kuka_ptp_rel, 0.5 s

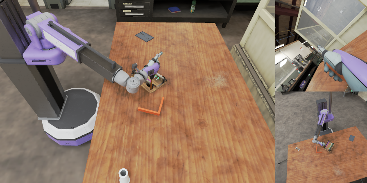R joints 34 80 214 95 -89 -12, 721 -181 1006, -2 100 4, 100 2 7, 0, tips 66 95 80, 22 33 70, 5 32 70, -11 31 70, -28 37 72. Torso joints 598. Base. Camera 653 -1021 1655, -1 66 -75, 100 2 0

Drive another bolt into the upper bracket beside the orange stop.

PTP_REL {A1 -0.06, A2 -0.25, A3 0.6, A4 0.29, A5 0.00, A6 -0.01}
